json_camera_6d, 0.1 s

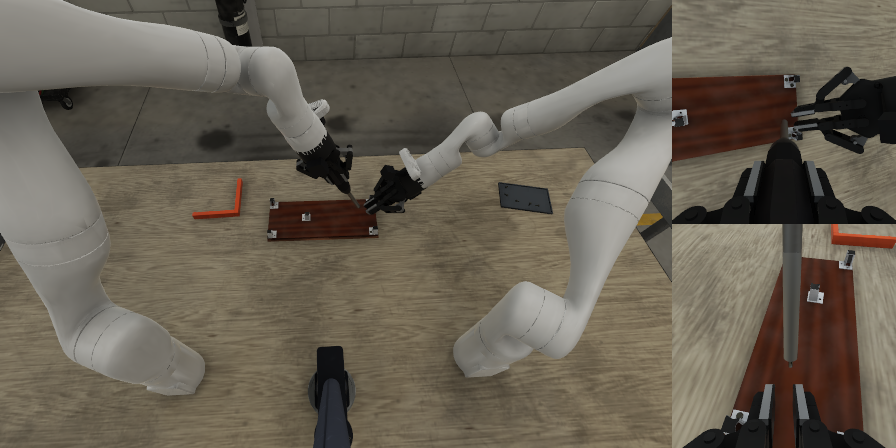R 103 -52 905, -75 50 44, -23 -82 53, 13. L 0 -114 774, 38 39 84, 92 -19 -33, 28. Camera 813, 0 -55 -84
{"right": {"position": [0.103, -0.052, 0.905], "rotation": [-0.625, -0.296, -0.722, -0.227, -0.816, 0.532], "gripper": 0.013}, "left": {"position": [0.000, -0.114, 0.774], "rotation": [-0.027, -0.902, 0.431, 0.924, -0.187, -0.332], "gripper": 0.028}}

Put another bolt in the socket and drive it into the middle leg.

{"right": {"position": [0.084, -0.052, 0.903], "rotation": [-0.619, -0.299, -0.726, -0.227, -0.817, 0.530], "gripper": 0.013}, "left": {"position": [-0.027, -0.123, 0.770], "rotation": [-0.024, -0.892, 0.452, 0.957, -0.152, -0.248], "gripper": 0.000}}
